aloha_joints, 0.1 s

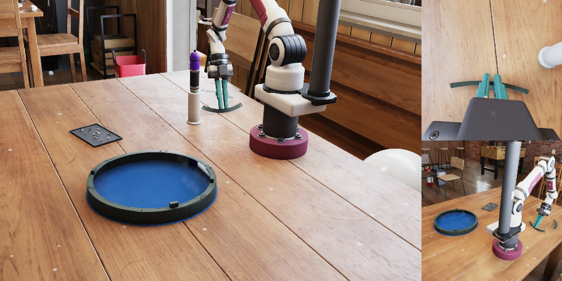R joints 91 47 101 -13 67 168, 10 -313 29, 8 41 -91, 98 -19 0, 8. Camera 787 1018 585, -44 -80 -41, -88 47 3
[1.592, 0.828, 1.754, -0.231, 1.161, 2.933, 0.10]

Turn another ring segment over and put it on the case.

[1.595, 0.780, 1.745, -0.258, 1.234, 2.913, 0.11]
